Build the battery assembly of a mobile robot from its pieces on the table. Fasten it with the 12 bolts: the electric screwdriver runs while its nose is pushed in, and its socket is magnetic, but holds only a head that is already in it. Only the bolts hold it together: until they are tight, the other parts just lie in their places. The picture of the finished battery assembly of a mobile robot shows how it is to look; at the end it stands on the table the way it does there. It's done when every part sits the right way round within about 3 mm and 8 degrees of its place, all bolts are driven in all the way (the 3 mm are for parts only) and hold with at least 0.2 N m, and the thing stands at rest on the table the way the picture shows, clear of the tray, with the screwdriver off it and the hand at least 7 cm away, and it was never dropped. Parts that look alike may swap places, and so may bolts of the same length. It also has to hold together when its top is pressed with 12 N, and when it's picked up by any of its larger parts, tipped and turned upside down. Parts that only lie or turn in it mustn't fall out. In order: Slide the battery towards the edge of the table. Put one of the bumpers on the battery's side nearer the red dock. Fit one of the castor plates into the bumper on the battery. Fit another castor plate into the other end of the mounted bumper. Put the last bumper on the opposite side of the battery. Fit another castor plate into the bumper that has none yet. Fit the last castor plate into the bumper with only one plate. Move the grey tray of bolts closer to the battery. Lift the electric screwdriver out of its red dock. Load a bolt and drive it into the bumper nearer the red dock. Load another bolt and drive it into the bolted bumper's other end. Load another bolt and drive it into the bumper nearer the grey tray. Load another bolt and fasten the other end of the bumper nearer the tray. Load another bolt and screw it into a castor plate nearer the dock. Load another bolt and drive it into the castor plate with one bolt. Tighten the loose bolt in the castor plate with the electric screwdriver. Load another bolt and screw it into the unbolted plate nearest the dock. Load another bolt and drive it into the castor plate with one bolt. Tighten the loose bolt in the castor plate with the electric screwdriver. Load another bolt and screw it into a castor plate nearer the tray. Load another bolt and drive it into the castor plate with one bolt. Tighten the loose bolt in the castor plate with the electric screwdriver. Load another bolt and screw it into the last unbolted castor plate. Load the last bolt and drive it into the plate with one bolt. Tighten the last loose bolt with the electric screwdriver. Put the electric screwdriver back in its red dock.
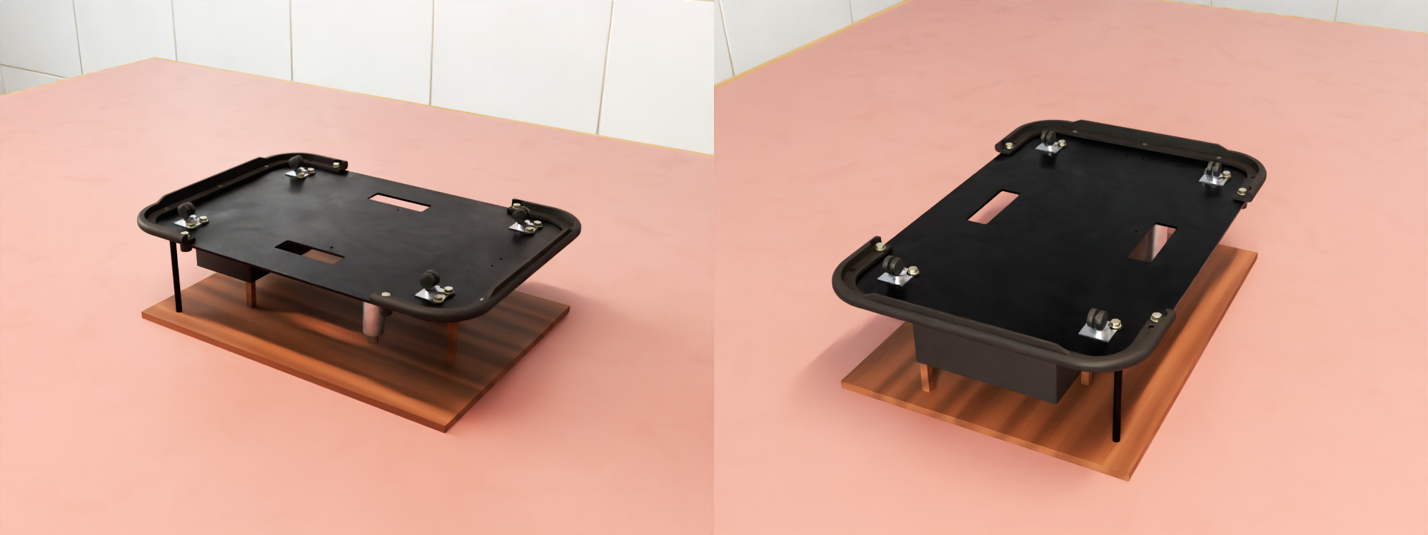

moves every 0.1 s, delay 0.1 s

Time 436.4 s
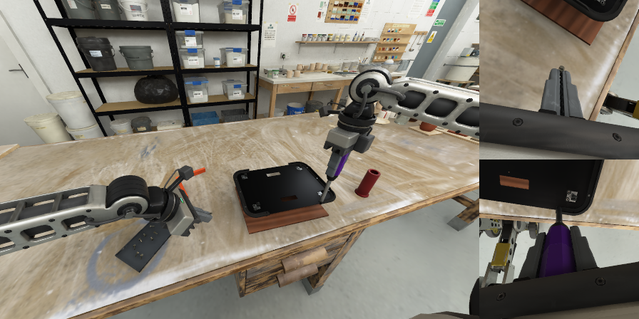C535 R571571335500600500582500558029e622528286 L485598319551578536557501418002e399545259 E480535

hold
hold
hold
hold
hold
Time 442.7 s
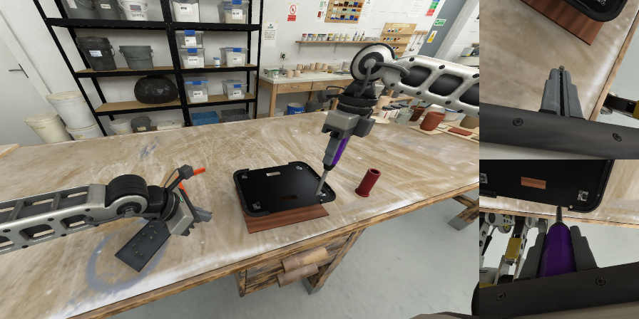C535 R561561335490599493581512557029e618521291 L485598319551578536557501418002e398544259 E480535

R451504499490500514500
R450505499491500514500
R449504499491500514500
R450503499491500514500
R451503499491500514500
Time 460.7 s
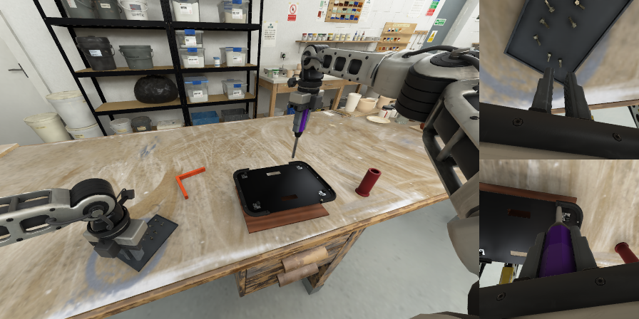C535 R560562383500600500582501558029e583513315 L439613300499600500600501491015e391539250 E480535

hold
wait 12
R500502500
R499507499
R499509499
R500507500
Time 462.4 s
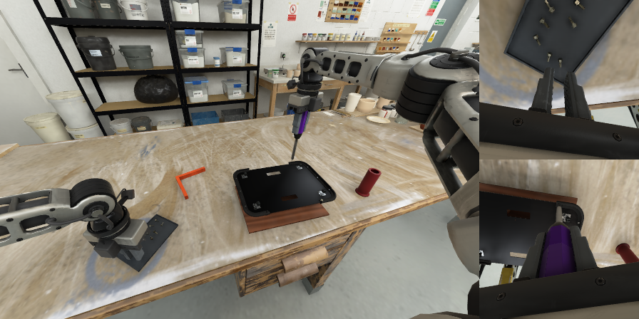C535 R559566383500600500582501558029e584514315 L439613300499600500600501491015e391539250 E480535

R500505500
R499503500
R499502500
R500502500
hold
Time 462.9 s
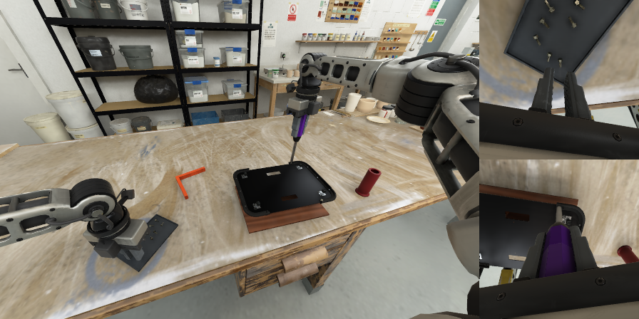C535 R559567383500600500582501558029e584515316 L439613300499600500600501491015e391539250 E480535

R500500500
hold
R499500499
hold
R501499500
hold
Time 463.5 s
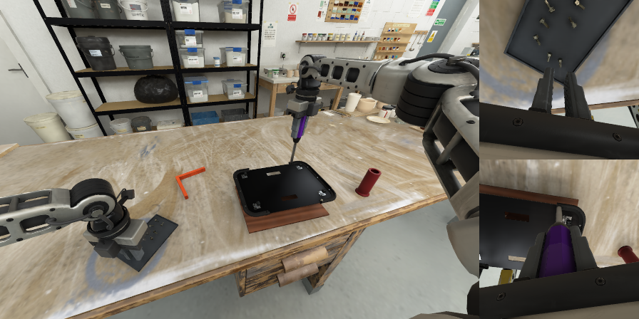C535 R559568383500600500582500558029e584515316 L439613300499600500600501491015e391539250 E480535

R500500500
hold
hold
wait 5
R500502500
R500504500
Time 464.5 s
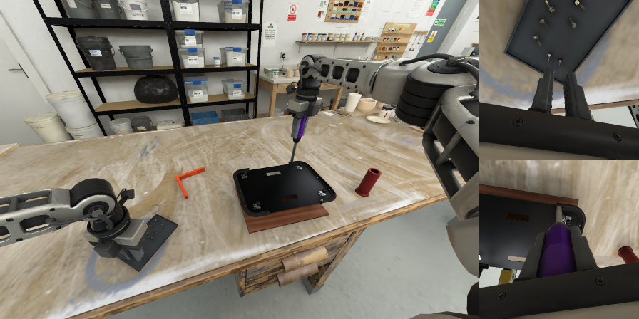C535 R559568383500600500582501558029e584516316 L439613300499600500600501491015e391539250 E480535

R500504500
R500505500
R500506500
hold
hold
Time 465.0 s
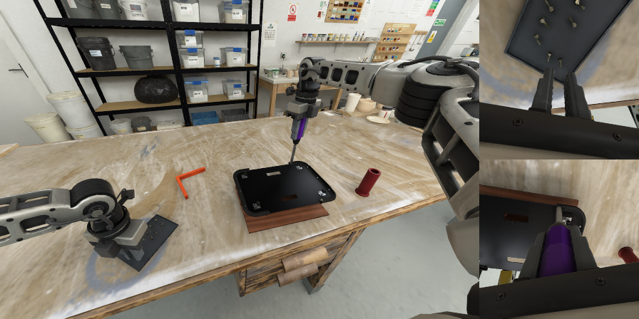C535 R559570383500600500582500558029e584516316 L439613300499600500600501491015e391539250 E480535

hold
hold
hold
hold
hold
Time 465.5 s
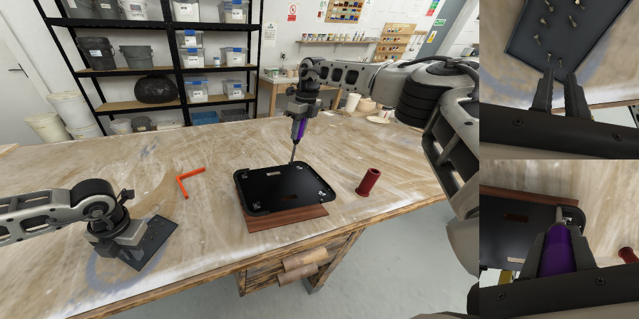C535 R559570383500600500582500558029e584516316 L439613300499600500600501491015e391539250 E480535

hold
hold
hold
hold
hold
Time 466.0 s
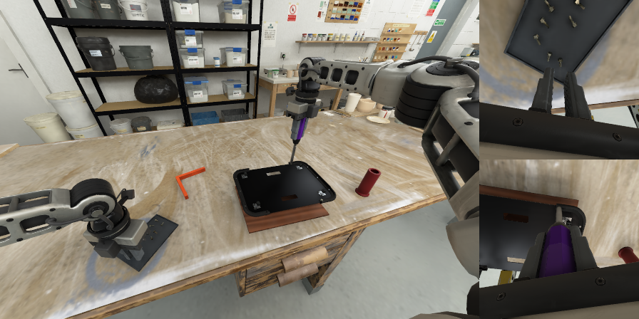C535 R559570383500600500582500558029e584516316 L439613300499600500600501491015e391539250 E480535

hold
hold
hold
hold
R500504500
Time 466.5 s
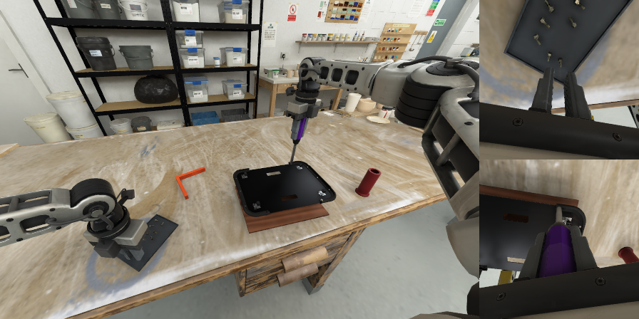C535 R559570383500600500582500558029e584516316 L439613300499600500600501491015e391539250 E480535

hold
hold
hold
hold
R500505500
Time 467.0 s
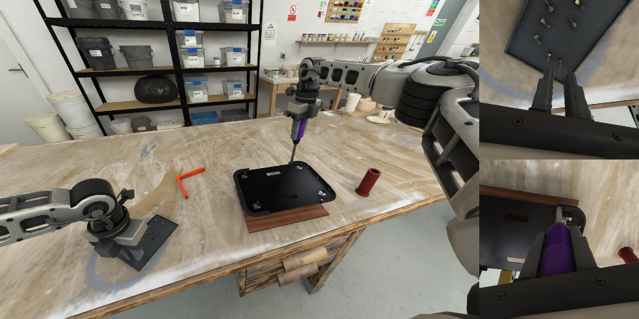C535 R559570383500600500582500558029e584516316 L439613300499600500600501491015e391539250 E480535

hold
hold
hold
hold
hold
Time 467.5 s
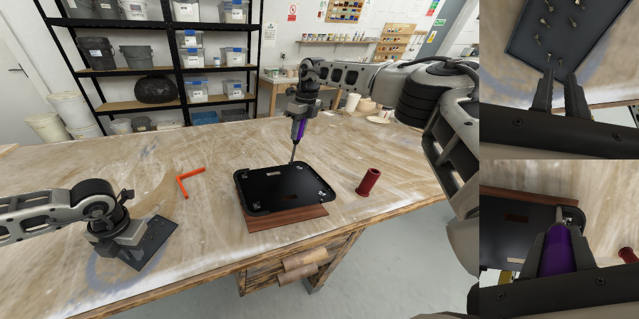C535 R559570383500600500582500558029e584516316 L439613300499600500600501491015e391539250 E480535

hold
hold
hold
hold
hold
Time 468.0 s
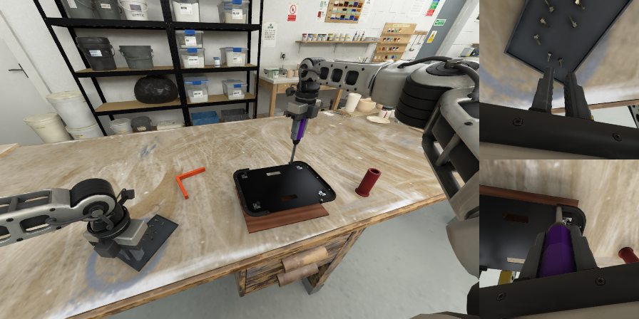C535 R559570383500600500582500558029e584516316 L439613300499600500600501491015e391539250 E480535

hold
hold
hold
hold
hold
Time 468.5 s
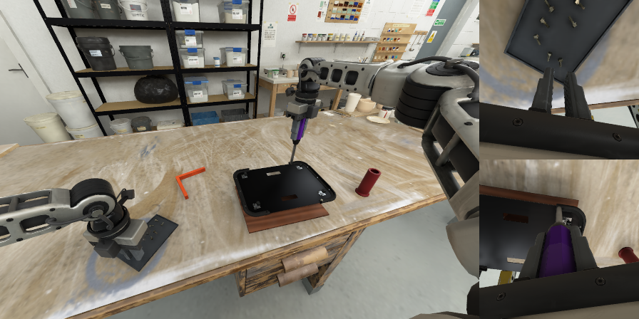C535 R559570383500600500582500558029e584516316 L439613300499600500600501491015e391539250 E480535

hold
hold
hold
hold
hold
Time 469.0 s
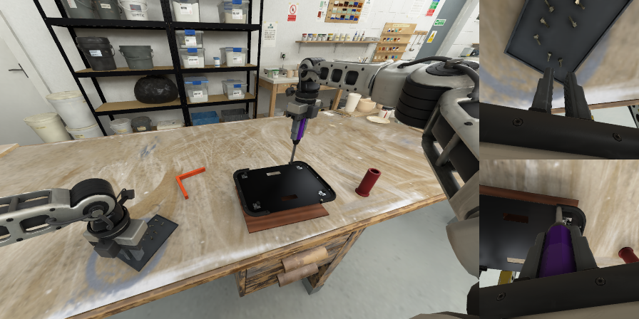C535 R559570383500600500582500558029e584516316 L439613300499600500600501491015e391539250 E480535

hold
hold
hold
hold
hold
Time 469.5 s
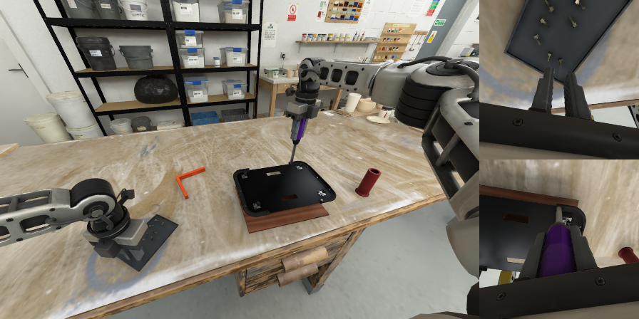C535 R559570383500600500582500558029e584516316 L439613300499600500600501491015e391539250 E480535

hold
hold
hold
hold
hold
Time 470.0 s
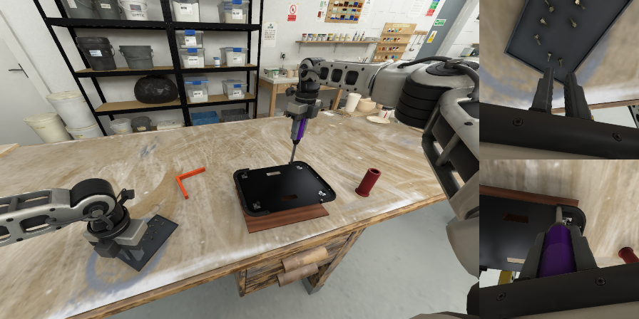C535 R559570383500600500582500558029e584516316 L439613300499600500600501491015e391539250 E480535

R500505500
R500506500
hold
hold
hold
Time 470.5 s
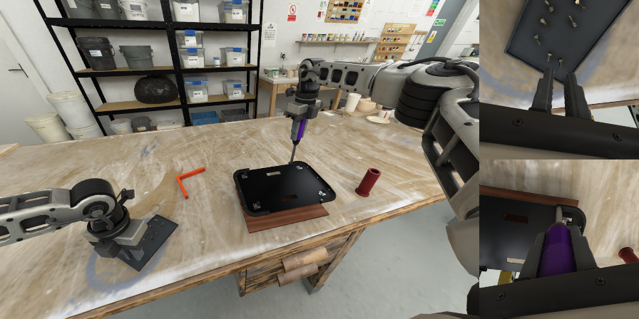C535 R559570383500600500582500558029e584516316 L439613300499600500600501491015e391539250 E480535

hold
hold
hold
hold
hold
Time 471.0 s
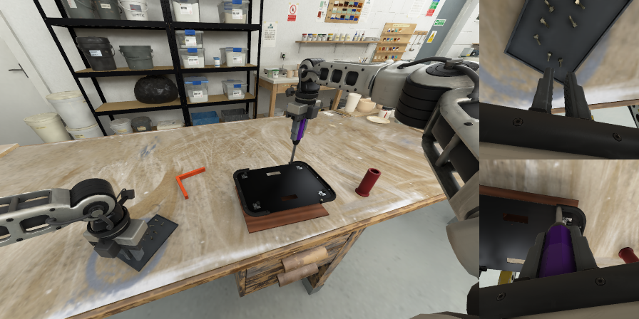C535 R559570383500600500582500558029e584516316 L439613300499600500600501491015e391539250 E480535

hold
hold
hold
hold
hold
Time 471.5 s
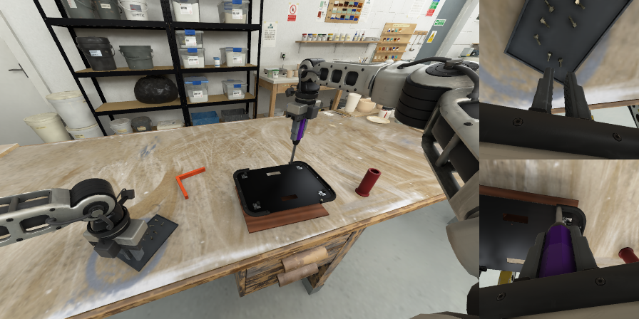C535 R559570383500600500582500558029e584516316 L439613300499600500600501491015e391539250 E480535

hold
hold
hold
hold
hold
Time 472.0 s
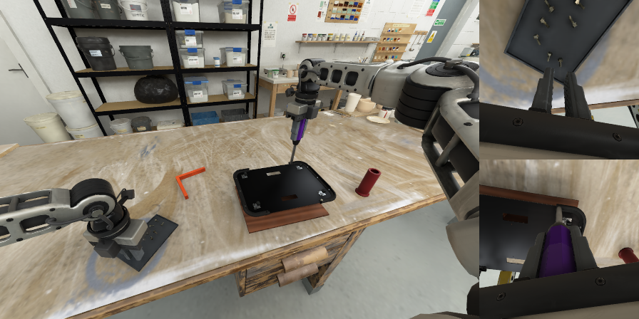C535 R559570383500600500581500559029e584516316 L439613300499600500600501491015e391539250 E480535

hold
hold
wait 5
R500501500
R500496500e500495499
R500491500
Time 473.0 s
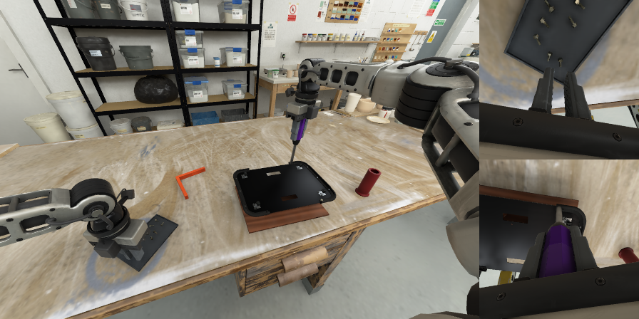C535 R559570383500600500582500558029e584516316 L439613300499600500600501491015e391539250 E480535

R500483500
R499478500
R499478501
R500484500
hold
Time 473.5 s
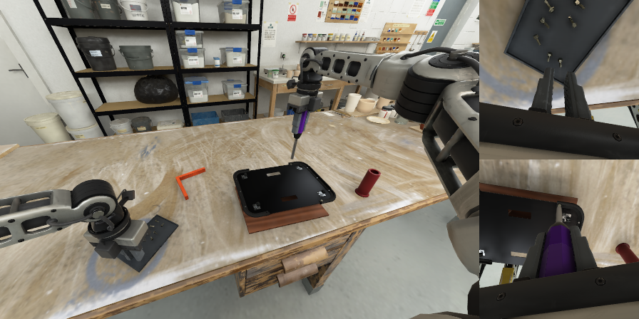C535 R559562383499600500582501558029e582513315 L439614300499600500600501491015e391539250 E480535

hold
R500500500
hold
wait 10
L500501500500499500495
L500507500500497500500
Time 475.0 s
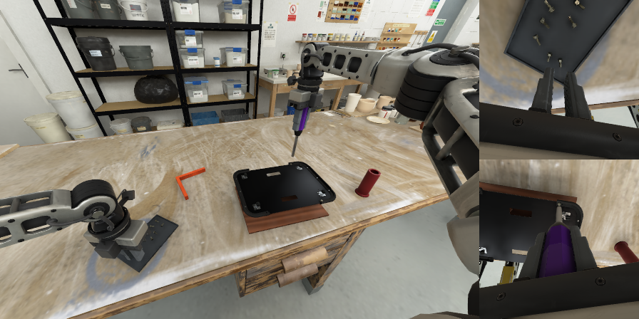C535 R559561383500600500582501558029e582513315 L439614300499600500600501492013e391539250 E480535

L499513500500494500500
L499514500
L500512500500498500500
L500507500
L500503500
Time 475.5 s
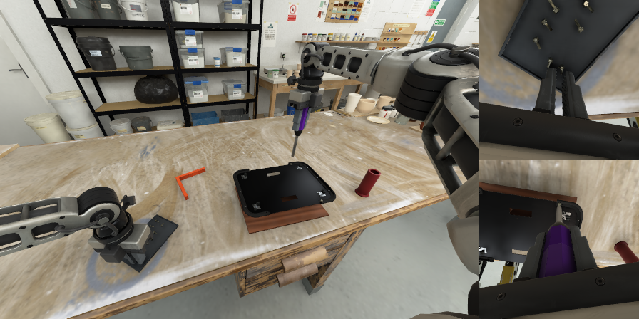C535 R559561383500600500582501558029e582513315 L439620300499600500600501498010e392542251 E480535

hold
R500499500 L500502500500500500490
hold
hold
hold
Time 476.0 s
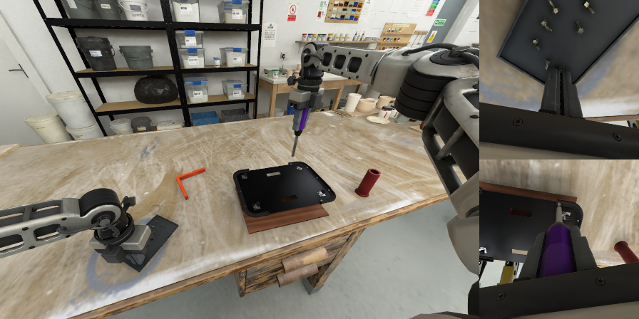C535 R559561383500600500582501558029e582513315 L439620301499600500600501498002e392542251 E480535

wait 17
R494500494499500502500 L501496500
R484501484497500505500 L501485500500501499500
R475501474494500509500 L507478503503504498500
R469502468492500511500 L516481507506509497500
R466503466491500512500 L522487509508512496500
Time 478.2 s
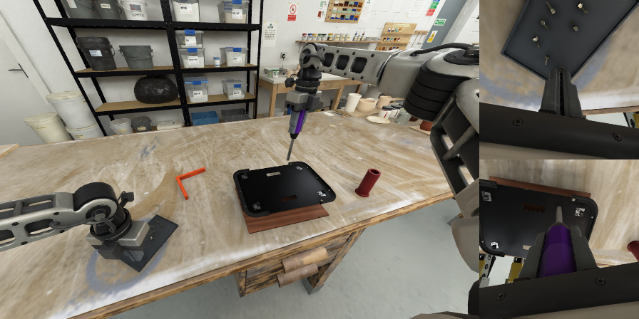C535 R549562373488599492581514557029e588513313 L442613302502600504600498491002e392540251 E480535

R463503465491500513500e512503494 L524490511510513495500
R466502467492500512500 L524492511510514495500
R472502472493500509500 L524492510509514494500e502499504
R477502477494500508500e506504498 L525492511510514494500
R478501479494500508500 L525492510510514495500e503501503
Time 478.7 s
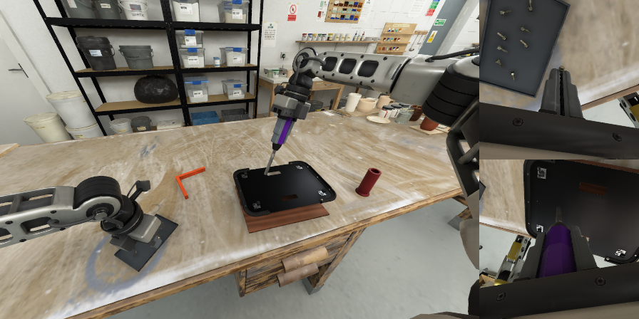C535 R534561358471594480576535554029e593514311 L454606307513597518594493468002e393536252 E480535

R477500478495500508500 L525492510510513495500
R477503478495500508500 L524494510509513495500
R478501478494500508500 L524492510509514495500
R478500478494500508500 L524491510510514494500
R479501478495500507500 L524492510510513494500
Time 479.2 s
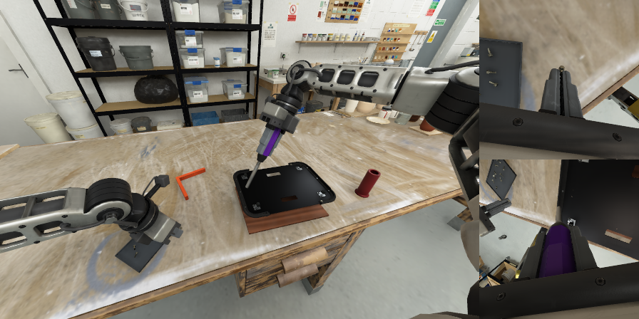C535 R522565346458586470570552549029e595518311 L468605313529591530582493443002e395542255 E480535

R480501478495500507500 L525492509509513495500
R481502480495500507500 L525491509509514495500
R482505482496500506500 L524491509510514495500
R483506485497500505500 L522492507509512495500
R486507487498500503500 L517494506507509496500e504501505
